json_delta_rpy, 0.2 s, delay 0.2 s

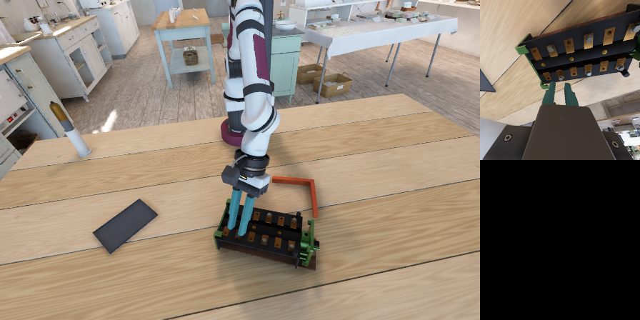R 498 -96 108, 31 -28 -91, 70 72 2, 18. Camera 762 -117 539, -74 10 -66, 17 98 -4

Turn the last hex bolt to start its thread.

{"arm": {"position": {"x": 0.0, "y": 0.9, "z": 0.0}, "rotation": {"roll": 5.5, "pitch": 5.9, "yaw": -0.4}, "grip": 0.23}}
